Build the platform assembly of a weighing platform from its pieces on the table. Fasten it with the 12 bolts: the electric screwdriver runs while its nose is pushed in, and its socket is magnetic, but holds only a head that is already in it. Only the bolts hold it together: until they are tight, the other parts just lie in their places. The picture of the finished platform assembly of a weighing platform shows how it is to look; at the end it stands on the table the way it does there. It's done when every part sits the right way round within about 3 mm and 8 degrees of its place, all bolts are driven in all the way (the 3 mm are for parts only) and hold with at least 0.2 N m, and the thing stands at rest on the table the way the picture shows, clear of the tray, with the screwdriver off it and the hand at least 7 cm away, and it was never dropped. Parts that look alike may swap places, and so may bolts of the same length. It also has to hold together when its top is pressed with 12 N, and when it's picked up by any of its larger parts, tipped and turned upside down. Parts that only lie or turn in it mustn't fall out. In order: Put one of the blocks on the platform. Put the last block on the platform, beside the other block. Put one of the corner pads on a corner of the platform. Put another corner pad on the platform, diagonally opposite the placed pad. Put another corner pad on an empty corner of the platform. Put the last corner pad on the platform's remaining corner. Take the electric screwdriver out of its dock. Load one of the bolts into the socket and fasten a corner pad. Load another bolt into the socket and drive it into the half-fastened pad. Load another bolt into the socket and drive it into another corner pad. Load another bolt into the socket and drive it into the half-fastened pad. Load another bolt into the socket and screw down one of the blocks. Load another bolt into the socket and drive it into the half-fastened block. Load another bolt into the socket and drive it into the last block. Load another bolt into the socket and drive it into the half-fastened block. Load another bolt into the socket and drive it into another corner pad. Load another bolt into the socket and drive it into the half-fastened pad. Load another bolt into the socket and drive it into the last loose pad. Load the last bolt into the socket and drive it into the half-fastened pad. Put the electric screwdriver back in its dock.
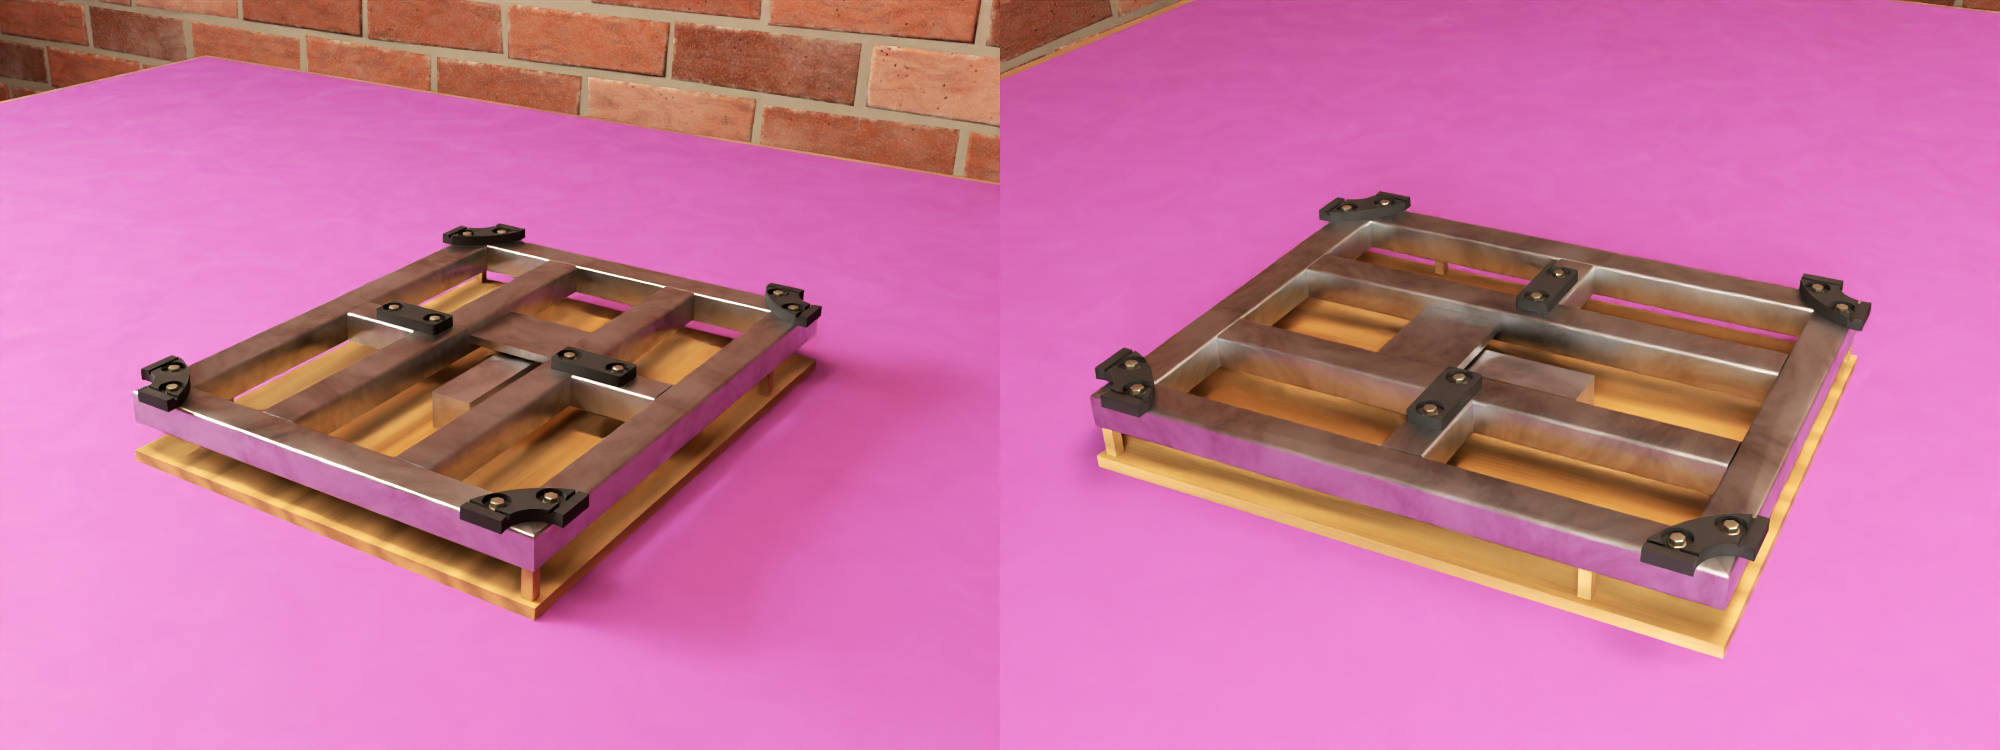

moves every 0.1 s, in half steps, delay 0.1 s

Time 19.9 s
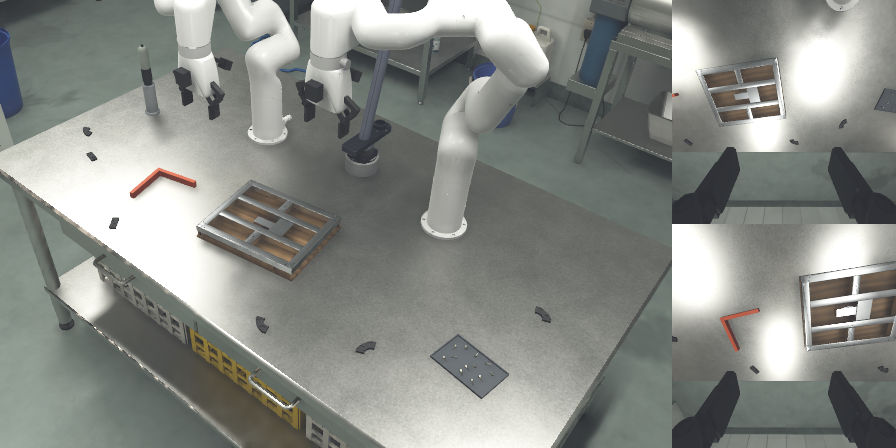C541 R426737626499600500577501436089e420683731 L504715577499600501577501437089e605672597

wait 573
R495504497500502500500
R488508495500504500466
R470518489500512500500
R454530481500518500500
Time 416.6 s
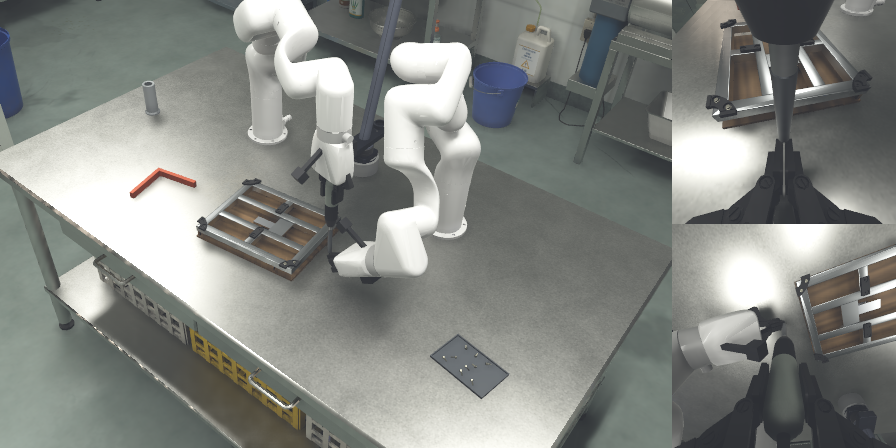C541 R507750561501600499433501574031e471690661 L511798558440556557569500572002e554680587

R499500498500450500500
R500500500500450500500
R500498500500450500500
R500496500498450501500
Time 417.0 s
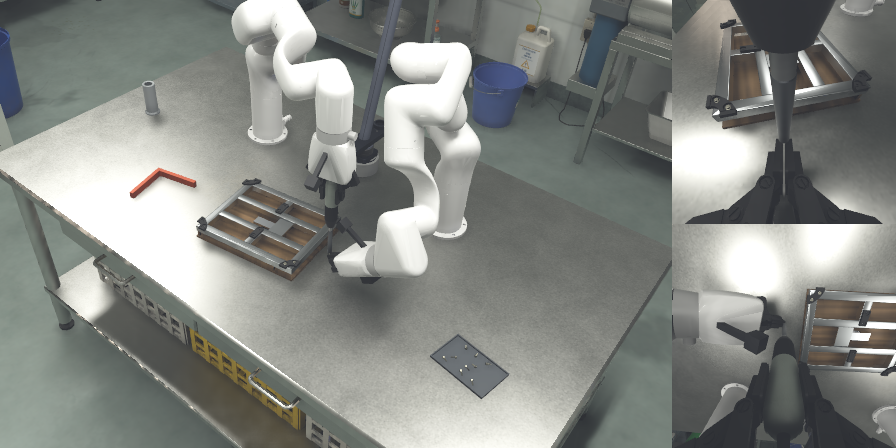C541 R507751561501600500410501543031e470691660 L511798558440556557569500572002e554680587

R502498499498450501500
R502498499500450500500
R500498500500452500500
R500498500500452500500
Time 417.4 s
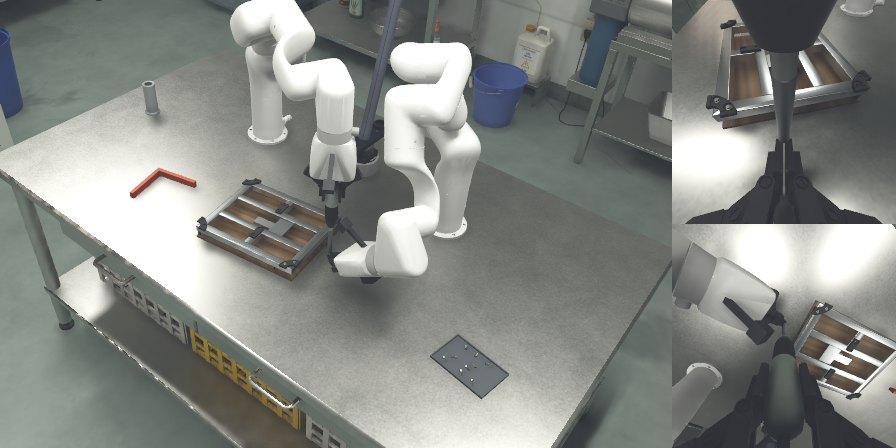C541 R508751560501600501400501507031e469691660 L511798558440556557569500572002e554680587

R502498501500448500500
R500498500500468500500
R500500500500510500500
R500500500500540500500
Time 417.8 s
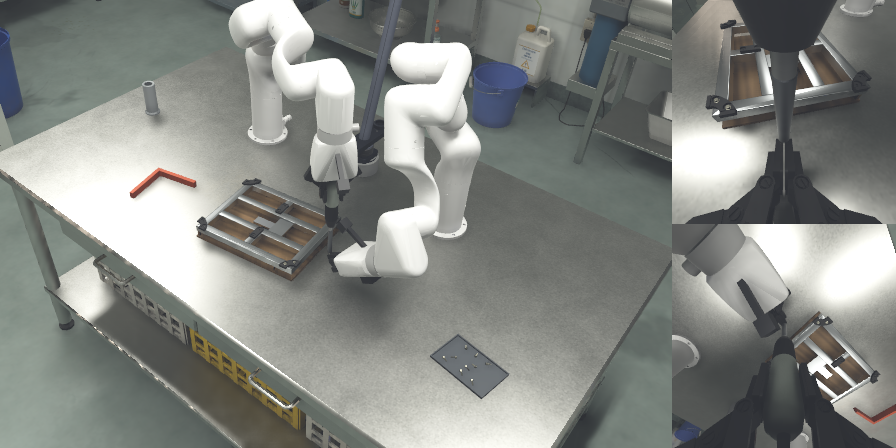C541 R508751561501600501402501480031e468691660 L511798558440556557569500572002e554680587

R500500500500550500500
R500500500498552501500
R500500500498550501500
R500500500500536500500
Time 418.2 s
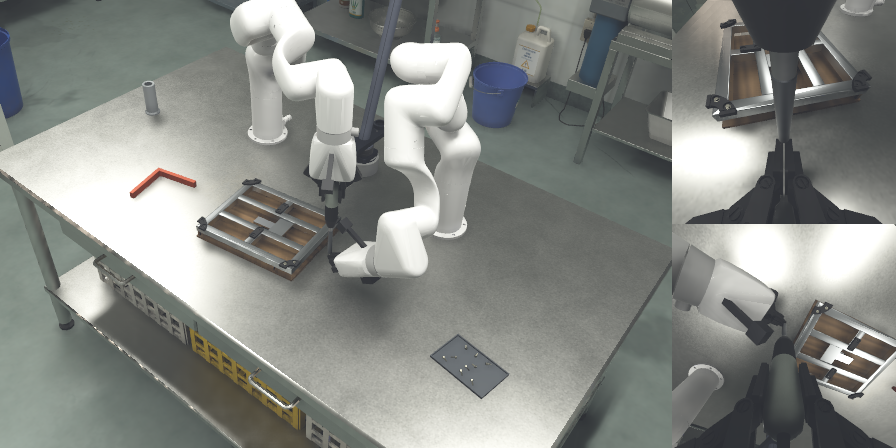C541 R508751561501600500401501517031e469691660 L511798558440556557569500572002e553680587

R500500500500514500500
R500500500500496500500
hold
hold
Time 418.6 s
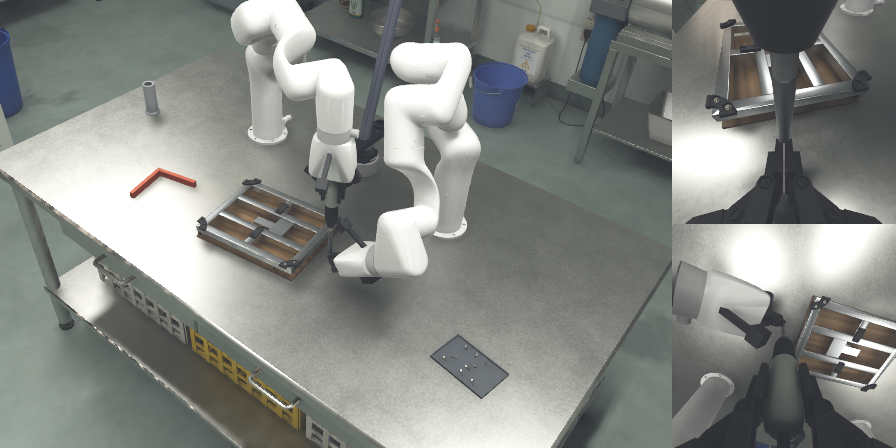C541 R508751561501600500403501526031e470691660 L511798558440556557569500572002e554680587

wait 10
L500500500500500500514
L500500500500500500508
hold
hold
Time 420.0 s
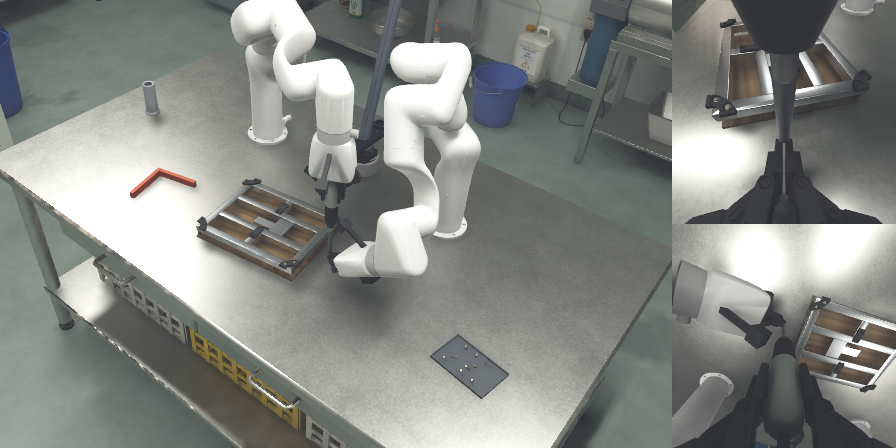C541 R508751561501600500403501526031e469691660 L511798558440556557569500572007e553680587

hold
hold
R500494500 L503500497
R500490500 L512496489
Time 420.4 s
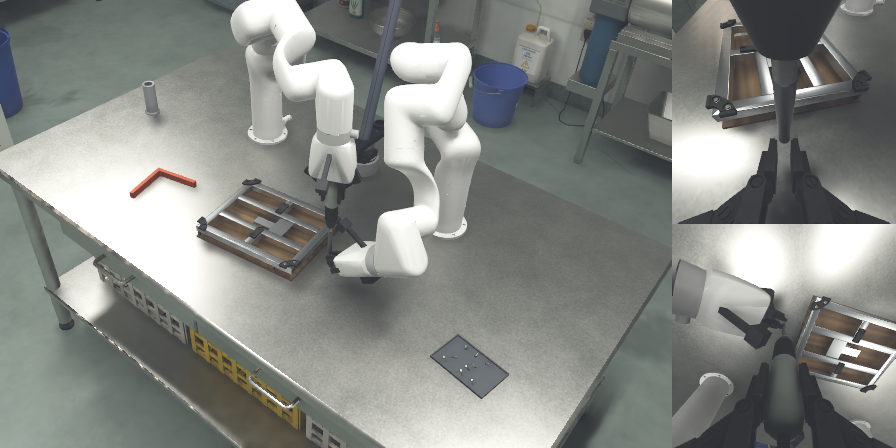C541 R508751561501600500403501526031e469691660 L511798558440556557569500572014e554680587

R500482500 L523494477
R501472498 L537492466
R501470498 L540494463e493510481
R500478500 L531494469
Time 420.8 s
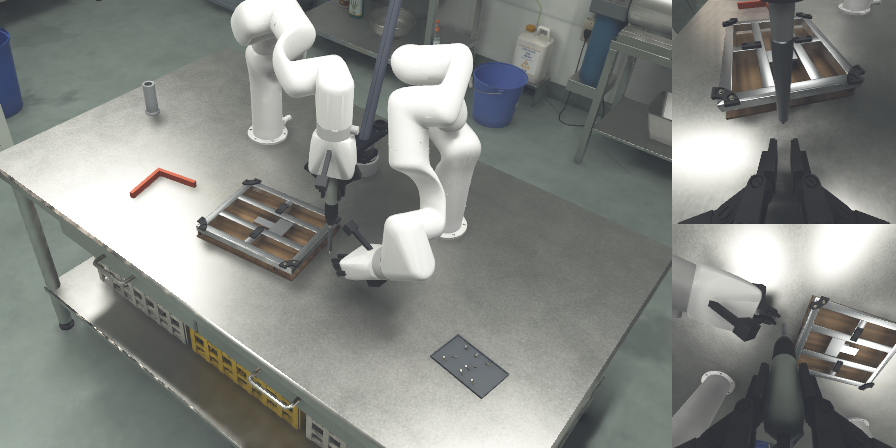C541 R508748560501600500403501526031e470691660 L516797554440556557569500572014e554680585

R500488500 L517496485
R500494500
L500500500
hold
